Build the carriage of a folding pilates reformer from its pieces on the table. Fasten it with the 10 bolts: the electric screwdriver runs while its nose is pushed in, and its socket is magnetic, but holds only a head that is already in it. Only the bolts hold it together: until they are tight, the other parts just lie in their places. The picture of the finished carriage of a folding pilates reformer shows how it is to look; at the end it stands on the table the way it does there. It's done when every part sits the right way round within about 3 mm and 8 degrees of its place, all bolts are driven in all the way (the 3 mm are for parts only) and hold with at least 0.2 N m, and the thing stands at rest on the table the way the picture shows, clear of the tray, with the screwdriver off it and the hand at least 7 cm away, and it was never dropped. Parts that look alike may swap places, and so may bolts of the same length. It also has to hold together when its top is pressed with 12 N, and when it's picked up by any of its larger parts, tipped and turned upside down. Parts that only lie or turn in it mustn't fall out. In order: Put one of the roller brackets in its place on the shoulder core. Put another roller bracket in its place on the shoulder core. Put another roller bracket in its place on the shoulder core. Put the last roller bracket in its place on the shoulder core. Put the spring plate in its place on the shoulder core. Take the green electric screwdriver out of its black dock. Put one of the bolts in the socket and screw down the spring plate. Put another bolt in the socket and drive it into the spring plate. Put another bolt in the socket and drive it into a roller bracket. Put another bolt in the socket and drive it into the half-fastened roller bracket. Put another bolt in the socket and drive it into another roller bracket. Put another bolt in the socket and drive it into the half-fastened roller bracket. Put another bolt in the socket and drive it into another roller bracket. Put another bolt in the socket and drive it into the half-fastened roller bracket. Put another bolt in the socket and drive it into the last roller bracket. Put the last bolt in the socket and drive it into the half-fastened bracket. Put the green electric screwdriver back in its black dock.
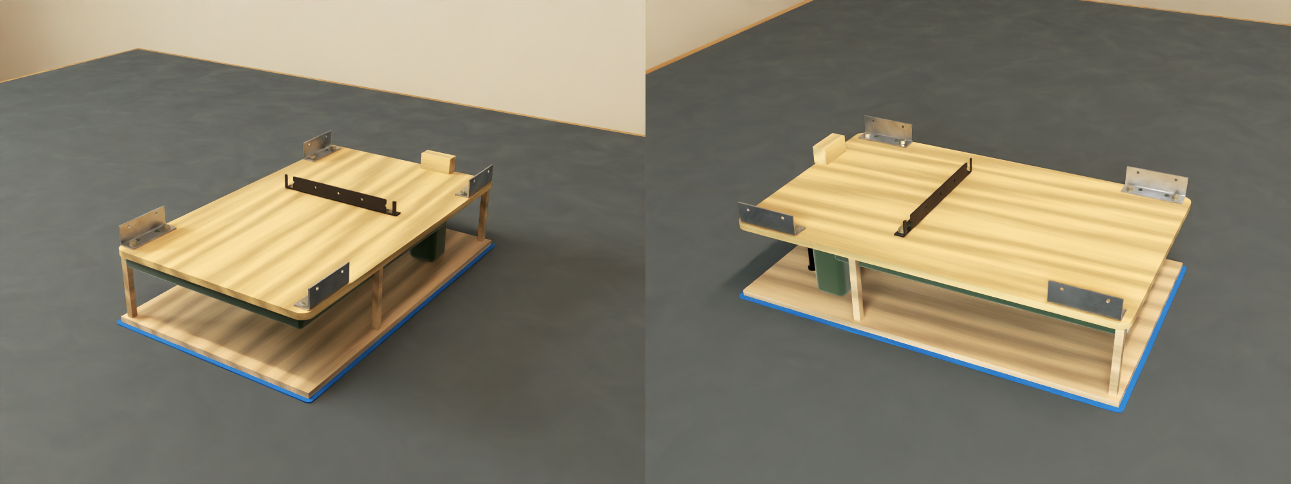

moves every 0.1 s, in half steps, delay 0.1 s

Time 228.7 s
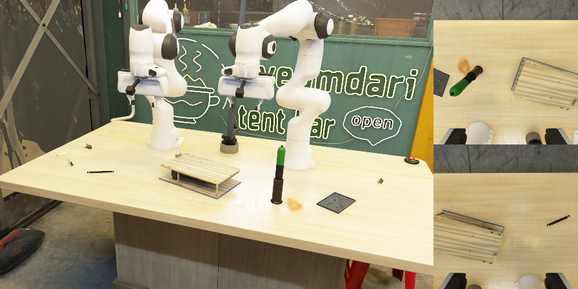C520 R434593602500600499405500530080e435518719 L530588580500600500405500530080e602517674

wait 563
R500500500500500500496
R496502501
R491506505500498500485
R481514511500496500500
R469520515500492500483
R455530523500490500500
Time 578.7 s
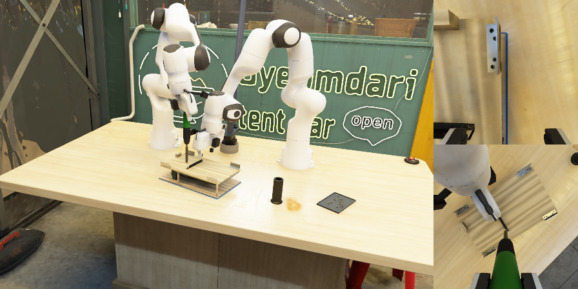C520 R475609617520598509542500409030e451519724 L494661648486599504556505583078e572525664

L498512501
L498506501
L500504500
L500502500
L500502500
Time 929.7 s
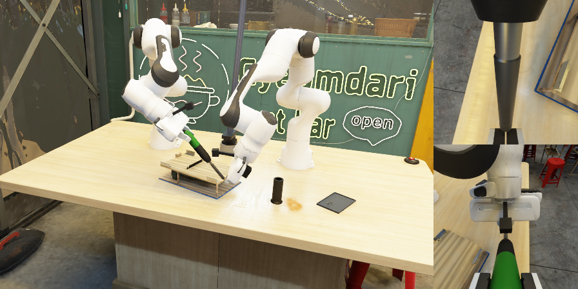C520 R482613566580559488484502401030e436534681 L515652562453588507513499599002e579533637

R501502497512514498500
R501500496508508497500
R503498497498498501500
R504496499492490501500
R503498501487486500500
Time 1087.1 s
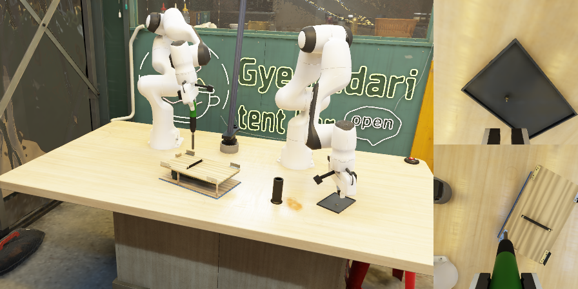C520 R480608654524597497488500401030e437525766 L628670573510600501495500600011e612528636

hold
hold
hold
hold
hold
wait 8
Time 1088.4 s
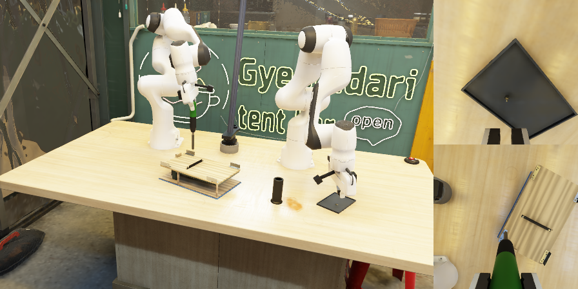C520 R480608654524597497488500401030e437525766 L628670573510600501495500600011e612528636

hold
hold
hold
hold
hold
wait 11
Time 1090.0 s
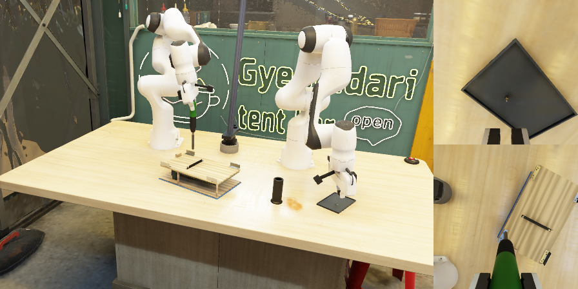C520 R480608654524597497488500401030e437525766 L628670573510600501495500600011e612528636

hold
hold
hold
hold
hold
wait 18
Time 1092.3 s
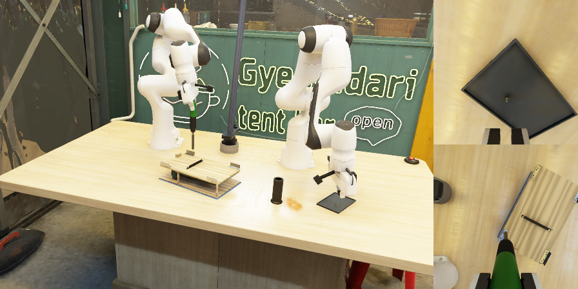C520 R480608654524597497488500401030e437525766 L628670573510600501495500600011e612528636

hold
hold
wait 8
R499504498 L500508500
R497508499 L501518502502502499500
R498514501 L503532503
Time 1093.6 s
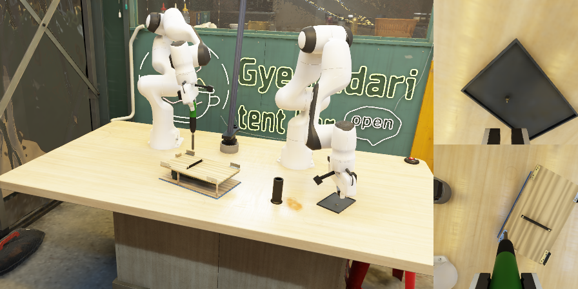C520 R480609654524597497488500401030e437525766 L628671573510600501496500600011e612528636

R498516501 L503536503500504500500
R498516501 L501534504
R499512503 L500526500
R501508502 L502516499
R503504501 L500508500
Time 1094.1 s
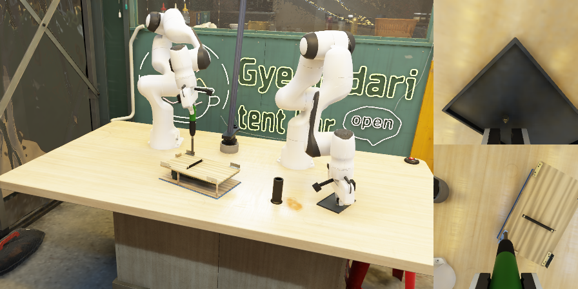C520 R479613654524597497488500401030e437524764 L629679574510599501498499600011e613533629

R501502502 L500502500
R500502500 L500504500
R500504500
R500504500
R500504500 L500500500
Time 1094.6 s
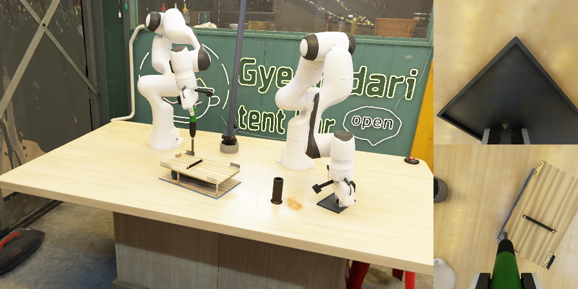C520 R479615655524597497488500401030e437524764 L629680574510599501498499600011e613534627

R499502498 L500502500
hold
hold
hold
L500500500
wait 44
R499498504
R500500506 L500502500499500498489
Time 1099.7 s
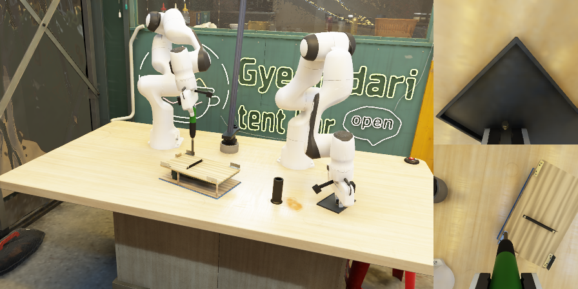C520 R479615654524597497488500401030e437523763 L629681574510599501498499600011e613534627

R500500506
R499502503 L498502501500500500500
hold
hold
R499502498
